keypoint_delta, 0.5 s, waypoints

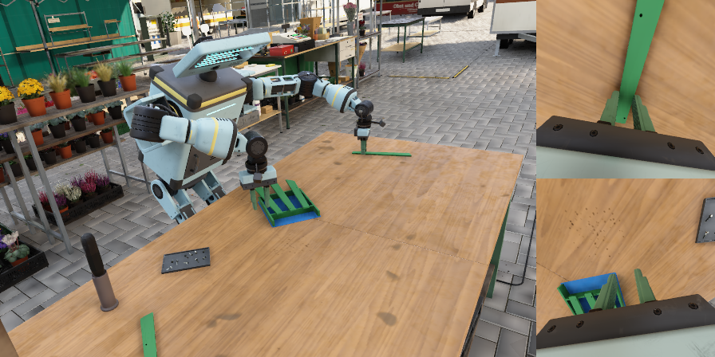R -78 603 1125, 0 100 0, -96 0 -28, 31. L 403 707 1786, 0 100 0, -34 0 -94, 24. Base. Camera 1484, -4 41 91, 100 9 0

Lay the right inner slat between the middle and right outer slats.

R500500500500500500500500500 L499460499508501523492501478 B500500500
